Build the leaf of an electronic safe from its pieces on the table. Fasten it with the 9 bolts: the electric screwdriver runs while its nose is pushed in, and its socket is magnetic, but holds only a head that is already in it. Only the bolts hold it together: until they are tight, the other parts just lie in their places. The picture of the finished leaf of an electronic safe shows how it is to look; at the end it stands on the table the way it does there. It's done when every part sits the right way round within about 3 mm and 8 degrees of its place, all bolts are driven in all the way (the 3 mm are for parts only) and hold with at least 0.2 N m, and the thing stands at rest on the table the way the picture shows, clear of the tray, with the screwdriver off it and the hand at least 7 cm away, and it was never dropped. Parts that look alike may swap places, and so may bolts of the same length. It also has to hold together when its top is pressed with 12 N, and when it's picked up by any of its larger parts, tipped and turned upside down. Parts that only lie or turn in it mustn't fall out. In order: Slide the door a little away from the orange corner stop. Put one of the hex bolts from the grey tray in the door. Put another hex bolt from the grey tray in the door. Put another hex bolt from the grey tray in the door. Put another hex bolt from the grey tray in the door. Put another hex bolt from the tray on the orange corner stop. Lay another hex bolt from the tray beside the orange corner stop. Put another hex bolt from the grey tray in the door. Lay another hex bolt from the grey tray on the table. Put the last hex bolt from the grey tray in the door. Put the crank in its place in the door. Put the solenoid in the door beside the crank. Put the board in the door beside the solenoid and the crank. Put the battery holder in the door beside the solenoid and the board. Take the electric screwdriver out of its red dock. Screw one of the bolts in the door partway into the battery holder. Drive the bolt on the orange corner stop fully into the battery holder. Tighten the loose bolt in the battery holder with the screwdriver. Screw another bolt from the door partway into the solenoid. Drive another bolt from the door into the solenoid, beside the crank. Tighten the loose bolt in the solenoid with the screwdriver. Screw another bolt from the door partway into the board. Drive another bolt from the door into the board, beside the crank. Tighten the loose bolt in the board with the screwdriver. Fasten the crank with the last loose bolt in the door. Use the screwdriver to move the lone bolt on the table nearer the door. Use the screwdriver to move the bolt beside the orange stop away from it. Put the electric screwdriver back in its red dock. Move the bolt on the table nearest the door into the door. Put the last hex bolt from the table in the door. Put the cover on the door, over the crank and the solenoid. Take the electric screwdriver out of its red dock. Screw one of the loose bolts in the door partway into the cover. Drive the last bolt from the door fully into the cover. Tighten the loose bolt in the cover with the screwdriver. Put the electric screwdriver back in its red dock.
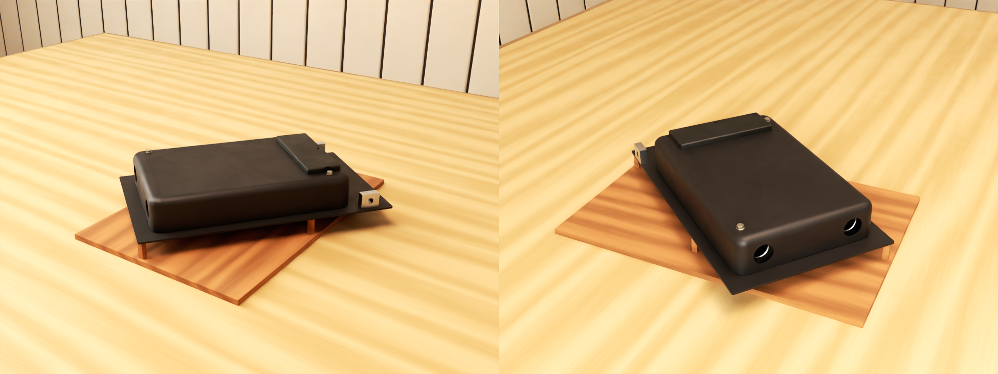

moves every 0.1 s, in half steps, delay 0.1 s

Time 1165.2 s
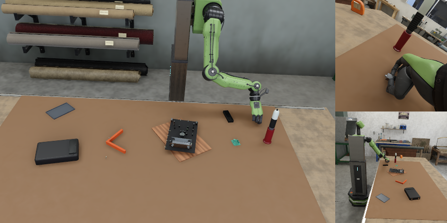C537 R651800631511599502501501400001t517535606i519559608m506543566r490541559e573735663

R502484501497500501500t502511494i503488493m500501498r500501498
R501474498r500501499
R501468498496500500500t501510494m500501499
R500460500493502500500i499488493m500501499r499501499
